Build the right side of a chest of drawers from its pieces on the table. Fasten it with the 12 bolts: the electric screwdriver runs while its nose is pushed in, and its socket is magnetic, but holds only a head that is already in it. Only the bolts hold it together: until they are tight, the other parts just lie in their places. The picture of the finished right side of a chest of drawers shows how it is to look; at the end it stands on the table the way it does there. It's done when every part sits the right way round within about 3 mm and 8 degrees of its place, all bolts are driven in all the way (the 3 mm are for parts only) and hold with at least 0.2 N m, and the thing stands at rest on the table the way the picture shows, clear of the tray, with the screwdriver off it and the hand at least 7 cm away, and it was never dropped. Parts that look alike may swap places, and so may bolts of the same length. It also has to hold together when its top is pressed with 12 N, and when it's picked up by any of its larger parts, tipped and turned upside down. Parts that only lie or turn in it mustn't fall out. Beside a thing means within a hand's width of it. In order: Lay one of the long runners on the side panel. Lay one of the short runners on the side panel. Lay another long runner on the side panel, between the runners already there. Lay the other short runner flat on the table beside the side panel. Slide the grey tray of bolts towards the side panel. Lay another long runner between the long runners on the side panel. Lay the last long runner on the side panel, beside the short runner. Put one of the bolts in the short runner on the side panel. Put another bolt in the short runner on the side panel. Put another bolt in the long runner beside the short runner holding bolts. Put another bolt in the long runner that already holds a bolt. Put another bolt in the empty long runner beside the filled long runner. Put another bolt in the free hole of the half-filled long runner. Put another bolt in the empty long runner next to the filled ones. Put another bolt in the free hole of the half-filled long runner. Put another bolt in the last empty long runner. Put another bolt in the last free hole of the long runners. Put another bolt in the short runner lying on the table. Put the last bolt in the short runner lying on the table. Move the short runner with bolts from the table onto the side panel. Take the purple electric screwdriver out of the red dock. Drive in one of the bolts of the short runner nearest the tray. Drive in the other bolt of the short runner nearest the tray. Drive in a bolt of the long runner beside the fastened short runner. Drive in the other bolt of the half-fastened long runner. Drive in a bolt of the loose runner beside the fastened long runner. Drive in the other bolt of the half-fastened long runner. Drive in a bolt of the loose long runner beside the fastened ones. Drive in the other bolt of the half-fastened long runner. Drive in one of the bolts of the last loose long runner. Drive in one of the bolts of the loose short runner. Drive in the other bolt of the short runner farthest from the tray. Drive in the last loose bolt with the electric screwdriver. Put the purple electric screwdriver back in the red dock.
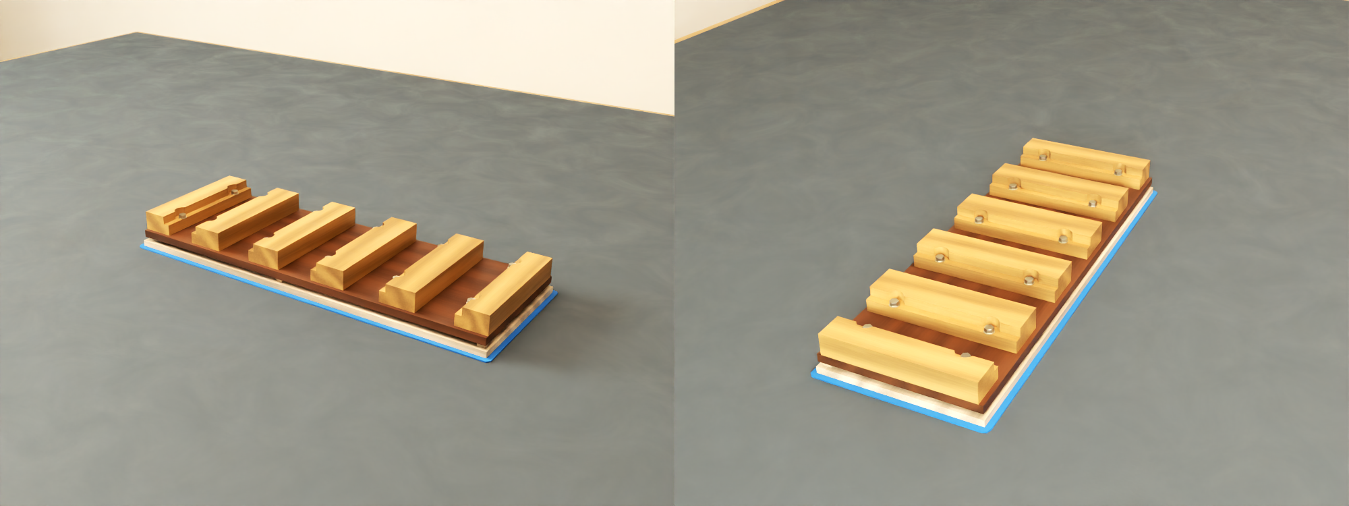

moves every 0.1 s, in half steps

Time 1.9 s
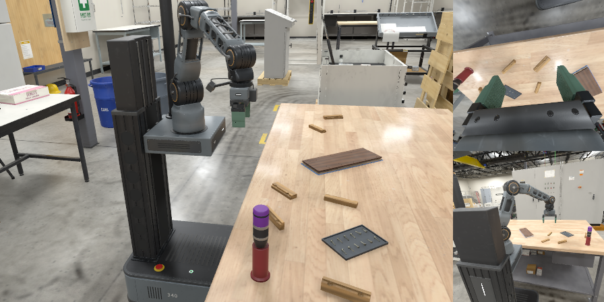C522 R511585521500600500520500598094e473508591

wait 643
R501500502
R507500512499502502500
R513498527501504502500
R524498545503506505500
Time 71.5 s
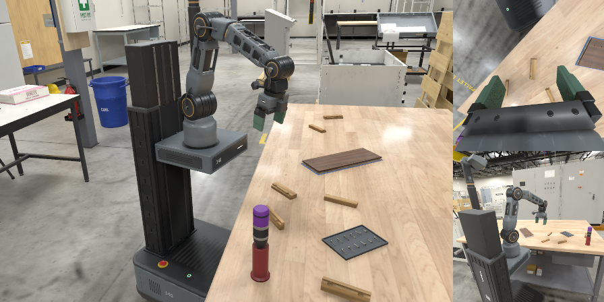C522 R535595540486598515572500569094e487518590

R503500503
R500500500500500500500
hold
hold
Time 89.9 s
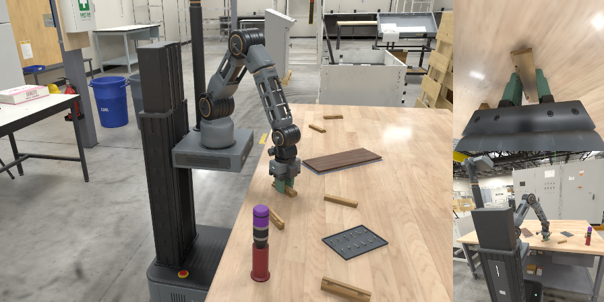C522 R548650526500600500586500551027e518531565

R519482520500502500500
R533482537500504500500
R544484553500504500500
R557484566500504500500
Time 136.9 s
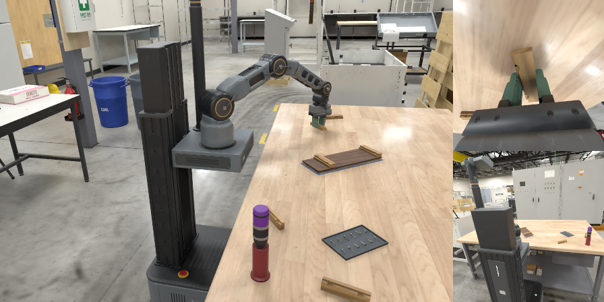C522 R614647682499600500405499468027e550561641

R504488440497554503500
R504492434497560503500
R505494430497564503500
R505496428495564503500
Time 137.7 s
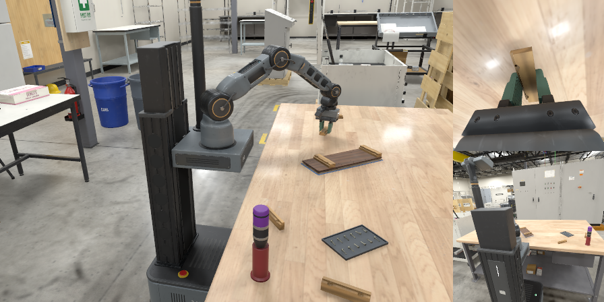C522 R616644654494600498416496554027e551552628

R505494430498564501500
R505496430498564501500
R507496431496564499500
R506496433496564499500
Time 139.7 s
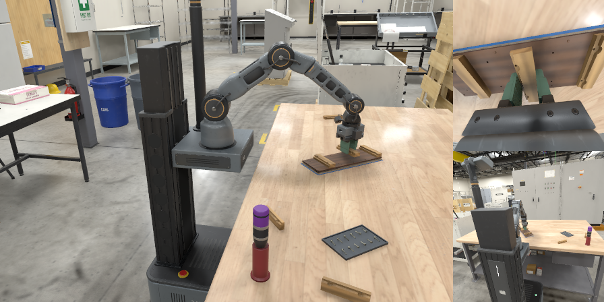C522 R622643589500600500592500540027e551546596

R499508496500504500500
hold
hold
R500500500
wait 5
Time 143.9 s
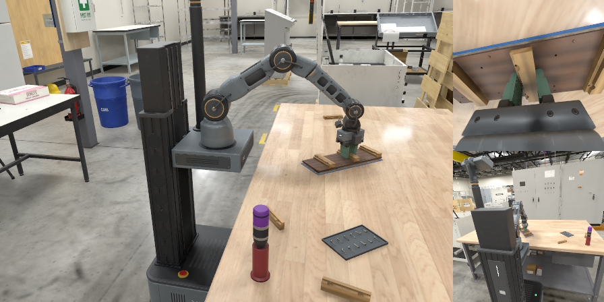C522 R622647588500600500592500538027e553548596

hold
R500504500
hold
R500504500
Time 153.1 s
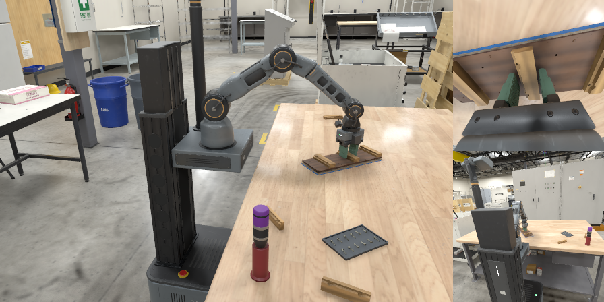C522 R622647588500600500592500538037e553548596

R499476502
R497478503500498500500
R491478510499492502500
R479470521501482502500
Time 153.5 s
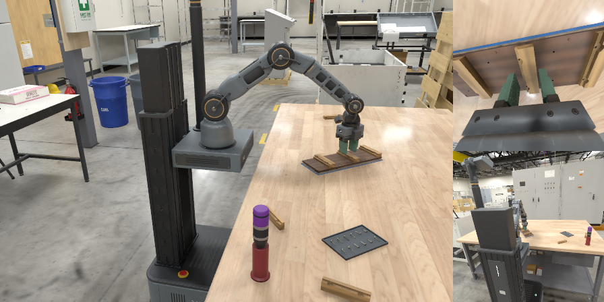C522 R621642589500600500591500540037e551545597

R467460534503470505500
R455450545503458505500
R448446555502450507500
R443444558503446509500
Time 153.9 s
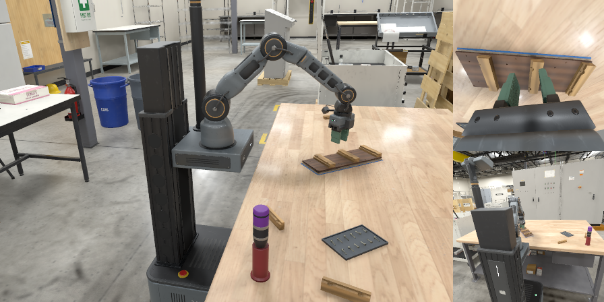C522 R613632598496600501577502564037e543536601

R440442559503444509500
R436442560503442509500
R436440560503442509500
R438440560503444509500
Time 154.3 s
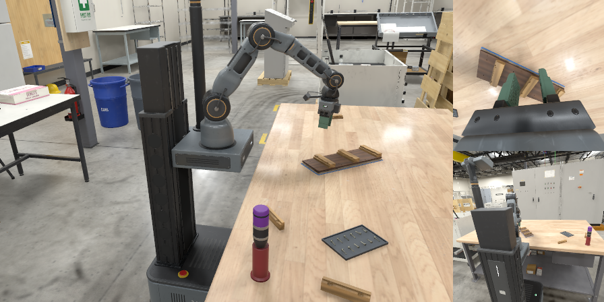C522 R600620610490600500545504589037e532527606

R439440561503444509500
R438442560503444509500
R436442560503442509500
R438442560503442509500
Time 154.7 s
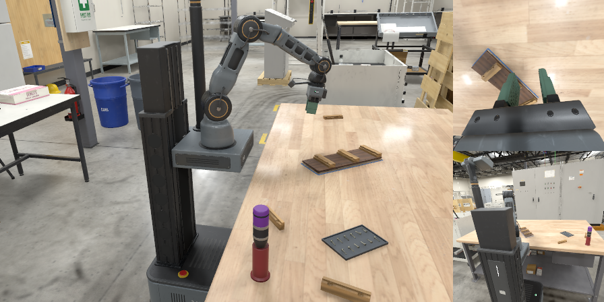C522 R587608623485599497506503600037e520521609

R443444558503446509500
R451450550503452509500
R460460540502462507500
R470472529503474505500
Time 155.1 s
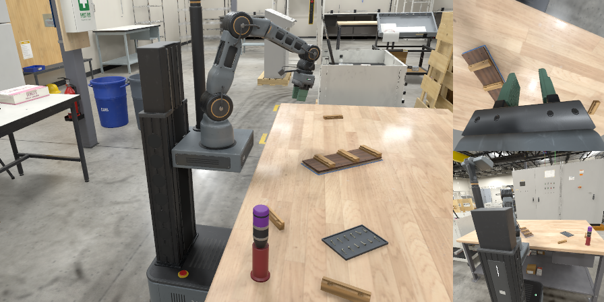C522 R577598633481598494474501596037e511518611

R482484518501484502500
R491494508
hold
R500500500
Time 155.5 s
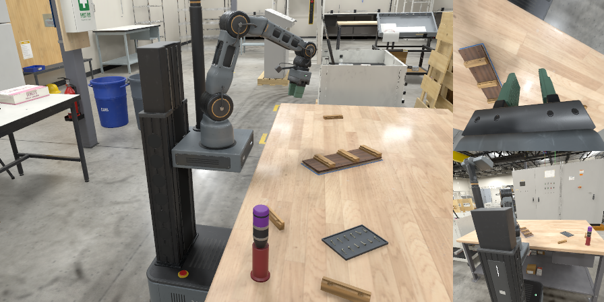C522 R574595636481598492464500593037e509518611

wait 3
B500500499
R501500496 B498500495
R503500490500502500500 B495500488
R505500485500506500500 B491500479
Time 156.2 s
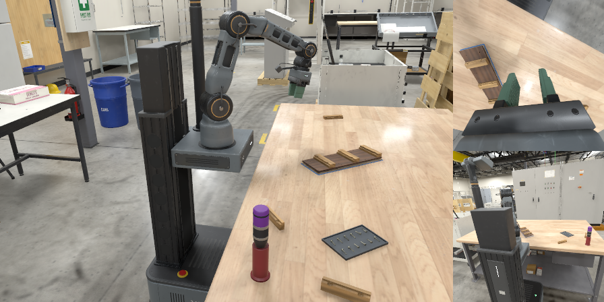C522 R574595634481598493466500594037e508518611

R505500476500508500500 B488500471
R506500475500508500500 B485501463
R504498472500506500500 B482501456
R504498474500506500500 B479501451
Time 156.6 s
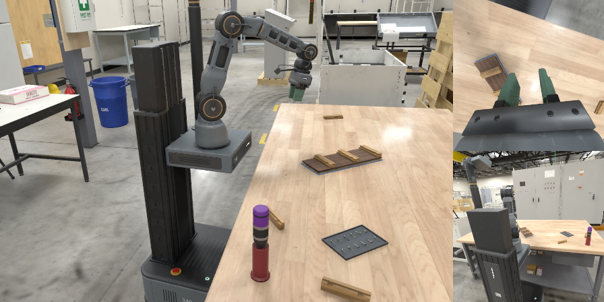C522 R571595621480598496480500598037e503518608

R501500477500506500500 B477501445
R500500479500506500500 B475502438
R501500477500506500500 B472502432
R499498477500506500500 B469502428
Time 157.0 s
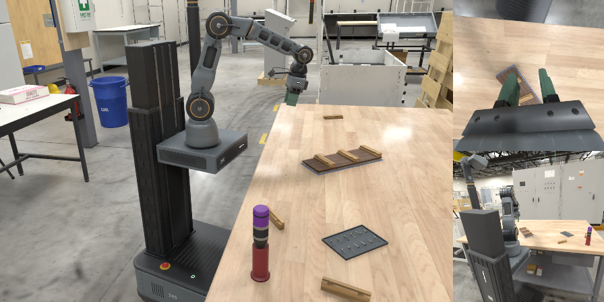C522 R563595606479598500498500600037e493517605

R497500482500506500500 B467503424
R497500482 B466503418
R496500484500504500500 B465503416
R497500489 B463504415
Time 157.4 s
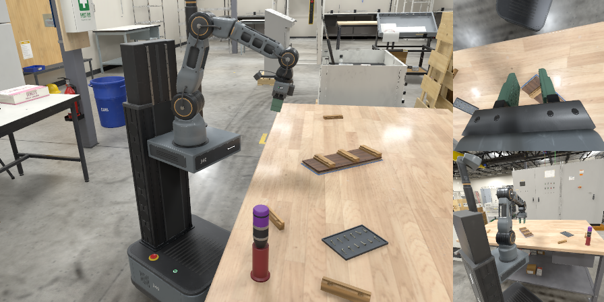C522 R545595585480598506526500596037e478517605

R496500493500504500500 B462504412
R495500494 B462504413
B462504414
B462504413
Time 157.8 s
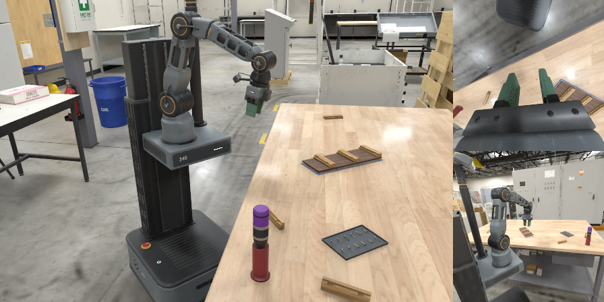C522 R524595574482598511549499587037e463517609

B461504413
B462504416
R501498502 B463504417
R503498503500498500500 B464504419
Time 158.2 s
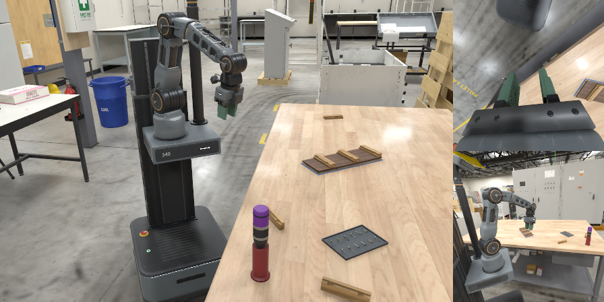C522 R499595568485598515569499572037e449517618

R508500502 B465503422
R509500505500498500500 B467503426
R511500505500496500500 B469503430
R511502505 B471503433
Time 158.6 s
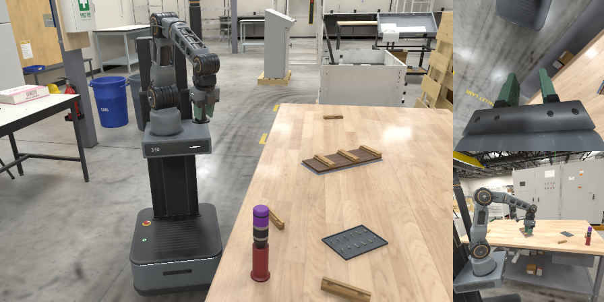C522 R476595569489598518584499554037e439517628

R512500508500496500500 B473503439
R517500507500496500500 B475502446
R519500508500494500500 B478502452
R520500508500494500500 B480502457
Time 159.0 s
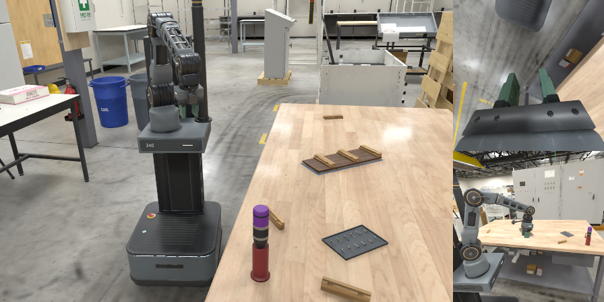C522 R463595575492598519591499542037e435517638

R519500506500494500500 B483502462
R519500506500496500500 B486501470
R521500506500494500500 B490501477
R523500507500494500500 B493501483
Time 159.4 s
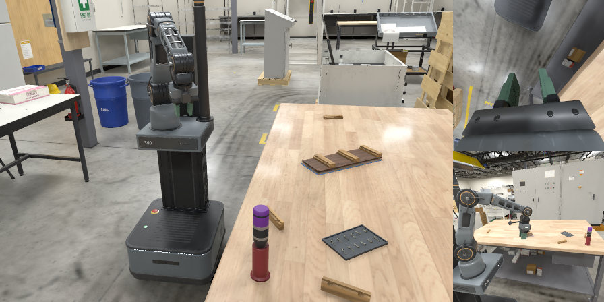C522 R459595579493598520593500537037e433518643

R521500506500494500500 B496501488
R521500506500494500500 B500501494
R519500506500494500500 B506501498
R516502503500496500500 B514501498
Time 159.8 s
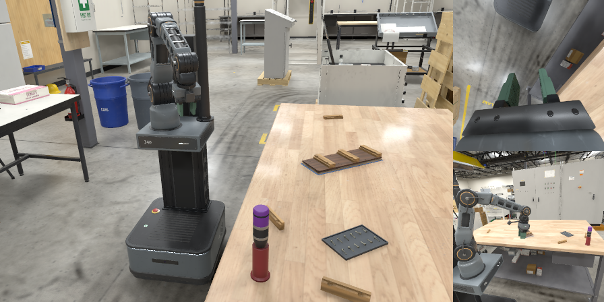C522 R462595580492598519592500540037e434518643

B522501495
R499500498 B529501492
R493500496 B536500489
R492500498500502500500 B544500489
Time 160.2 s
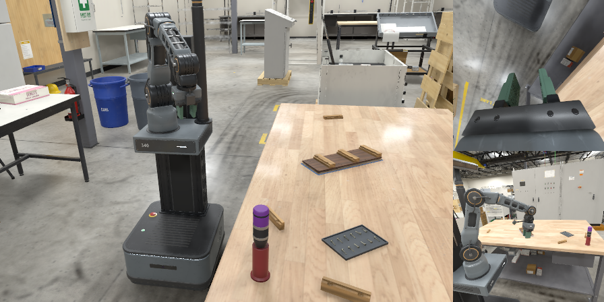C522 R461595570491598519591500542037e432518632

R493500496 B551499490
R496500499 B557499491
B561499492
R502502501 B566499494
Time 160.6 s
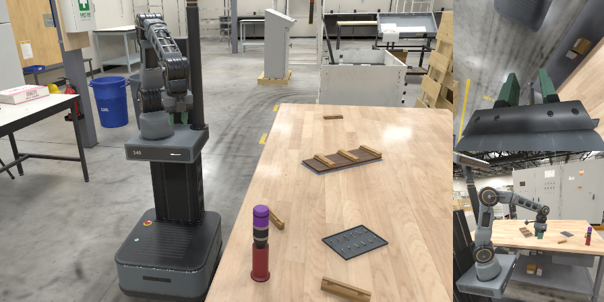C522 R456595547492598519592500540037e428518610

B570498494
B572498494
R500500500500498500500 B573498496
R503498503 B575498499
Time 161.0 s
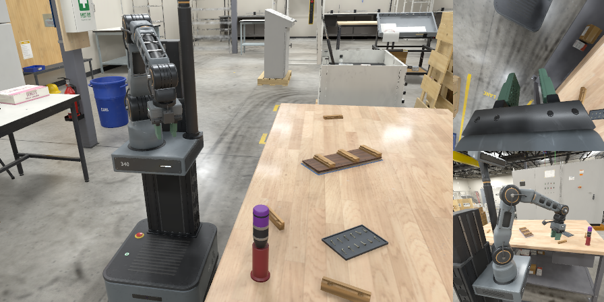C522 R450595517492598519592500540037e422518581

R504500501 B575498499
R504500501 B574498500
R505498504500498500500 B572499502
B570499503
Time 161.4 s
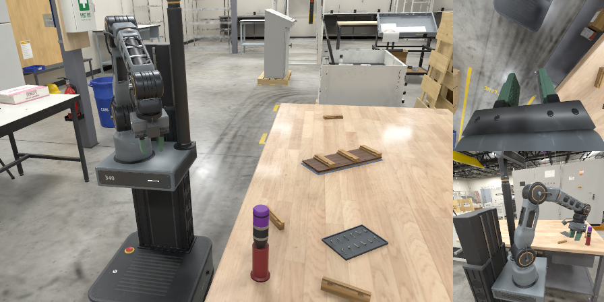C522 R445595491492598519592500540037e417518550

R504500501 B566499503
R501500502 B562499502
B556499503
B551499503
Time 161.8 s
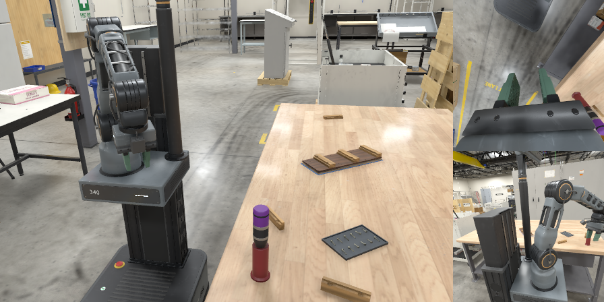C522 R440595462491598519591500541037e412518525

R502500501 B544499502
B537499502
B529499502
B522499503
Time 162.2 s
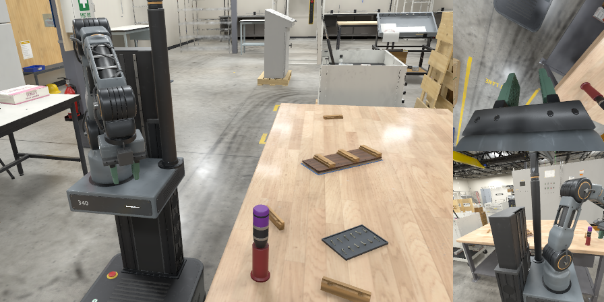C522 R437595446491598519591500541037e409518509

B514499503
hold
R499498502
R496498501
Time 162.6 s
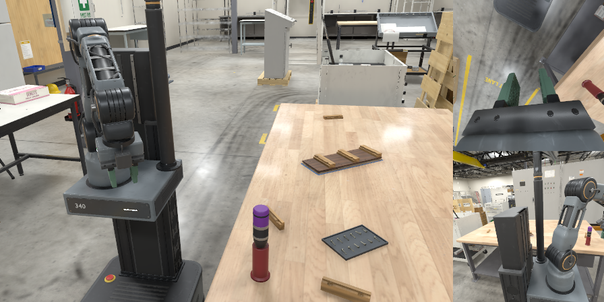C522 R438595443491598519591500542037e409518506

R495500496
R495502496500502500500
R498500499
hold
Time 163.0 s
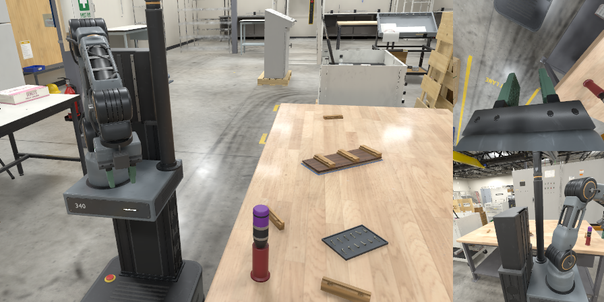C522 R437595442491598519591500541037e408518506

hold
R502500501
hold
R500500500 B500500500
hold
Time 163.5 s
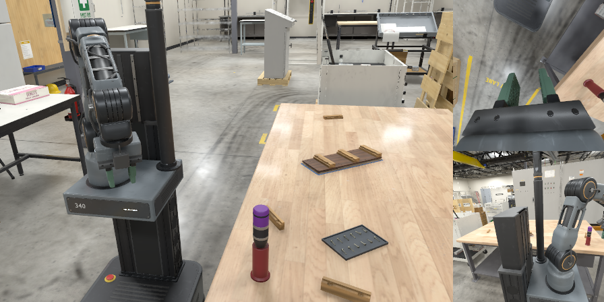C522 R437595443491598519591500540037e408518506

B501500502
R504500501 B502500507
R511500504500496500500 B505500515
R519500508500494500500 B507500524
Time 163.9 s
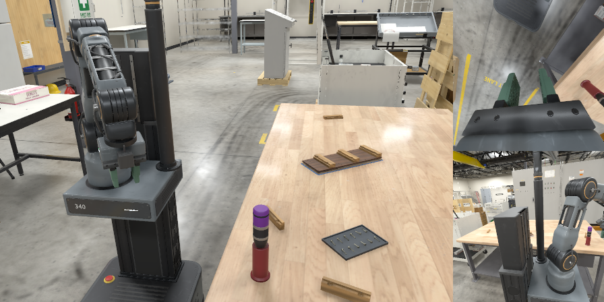C522 R439595443491598519590500543037e409518505

R522500509500492500500 B510500532
R524500511500492500500 B512500540
R524500511500494500500 B514501546
R522500511500494500500 B516501553
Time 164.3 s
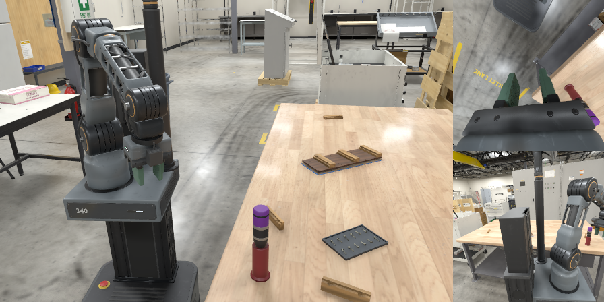C522 R454595445488598517582500558037e413518502

R521500513500494500500 B519501559
R519500512500494500500 B521501566
R517500512500494500500 B522502572
R517500514500494500500 B524502578
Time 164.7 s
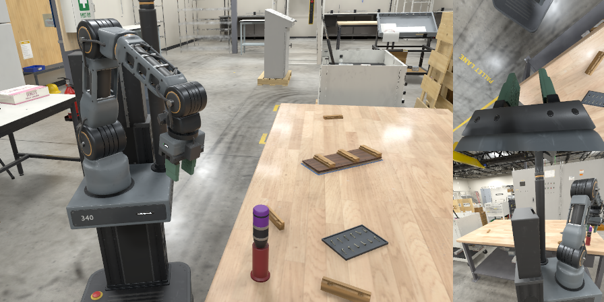C522 R473595451484598514567501574037e420518496

R514500515500494500500 B525502581
R511500512 B527503585
R507498511500496500500 B527503588
R506498508501496498500 B529503590
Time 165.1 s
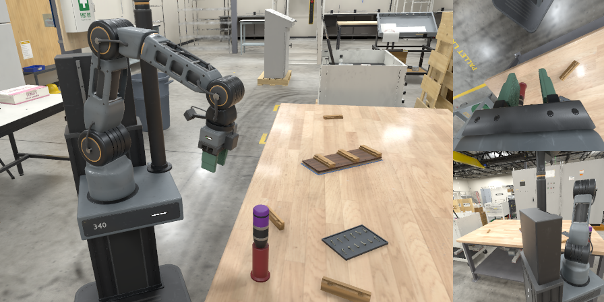C522 R491595460481598509548501588037e429518491

R505500506 B529503589
R503500505500498500500 B530503591
R503502505 B529504591
R501500502 B529504591
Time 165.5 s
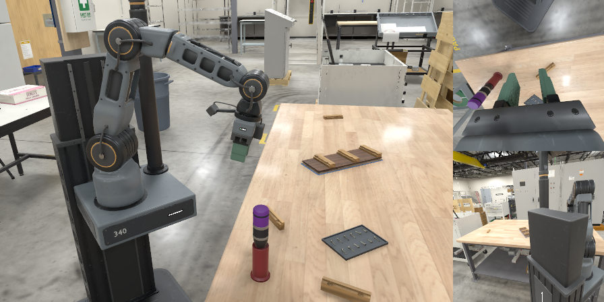C522 R510595477480598504519500598037e440518488

B529504589
R499500496 B529503584
R499500491500502500500 B528503583
R499500491 B527503580
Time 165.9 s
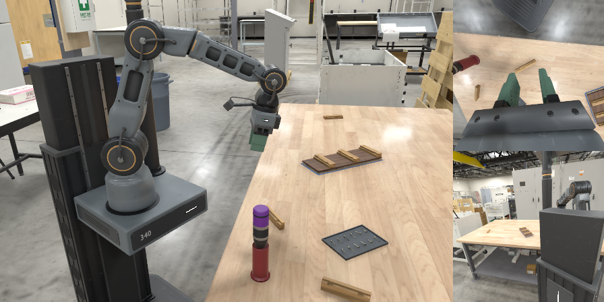C522 R520595490479598499497500600037e451518487

R498498493500504500500 B526503577
R501500490 B525503572
R502500486500504500500 B523503567
R502500486500504500500 B521503563
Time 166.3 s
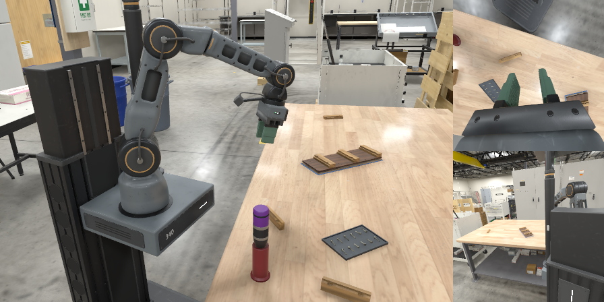C522 R529595507480598495476500597037e461518488

R502500486500504500500 B519502558
R503500484500504500500 B518502552
R503500482500506500500 B516502546
R505500483500506500500 B513502540
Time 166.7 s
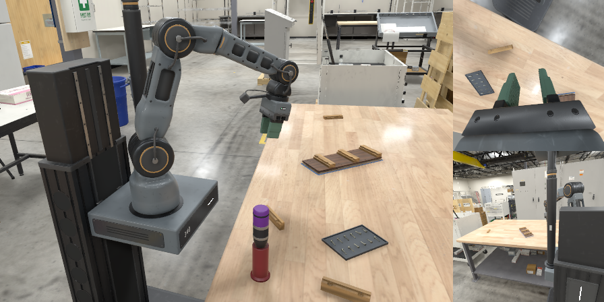C522 R533595515480598493465500594037e468518490

R505500483500506500500 B511502533
R506500481500506500500 B509502528
R506500479500506500500 B506502520
R506500479500506500500 B503502513
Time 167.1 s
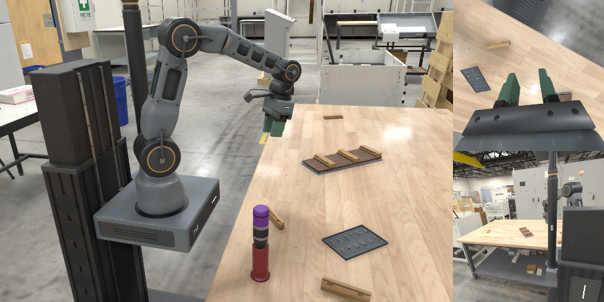C522 R535595517481598492463500593037e471518490

R507498477500506500500
R506500479500506500500
R505500483
R503500490500502500500
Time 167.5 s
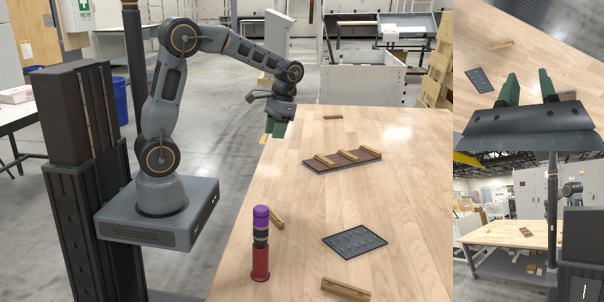C522 R536595514480598493466500594037e472518489

R501500496
R501500498
hold
R501500498500502500500
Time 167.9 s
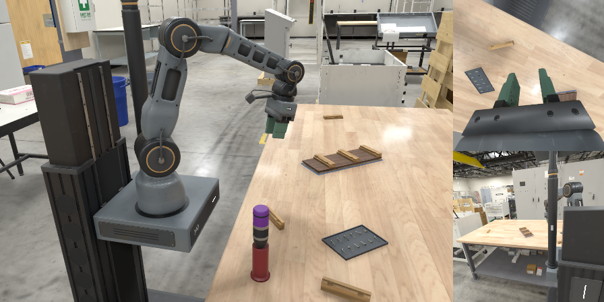C522 R536595514480598493466500594037e472518489

hold
R501500498
R500500500 B500500500
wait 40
B502500500
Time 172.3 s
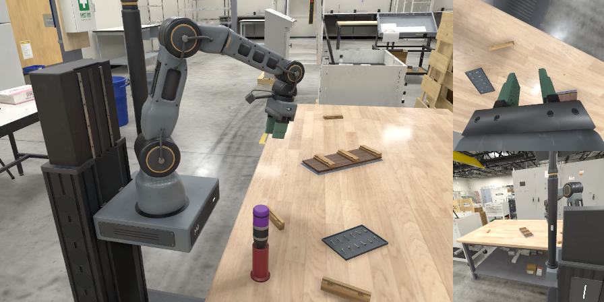C522 R536595514480598493466500594037e472518489

R499500502 B510500503
R499500504500498500500 B522500507
R500502506 B528500507
R501500502 B523500503
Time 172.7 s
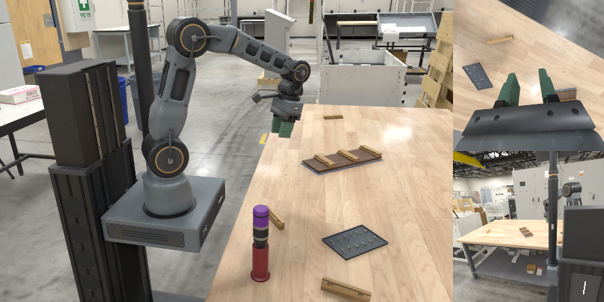C522 R543595515480598492463500593037e478518489

R499498498
R500498494500502500500
hold
hold
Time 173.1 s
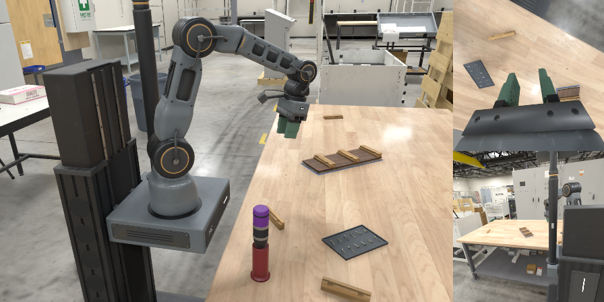C522 R545595513480598493465500594037e481518488

hold
hold
hold
hold
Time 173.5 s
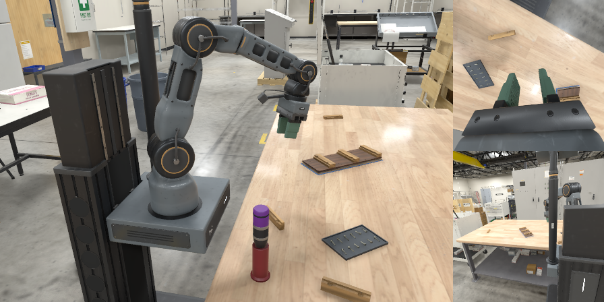C522 R545595513480598492464500593037e481518488

hold
hold
hold
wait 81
R499506496501506502500
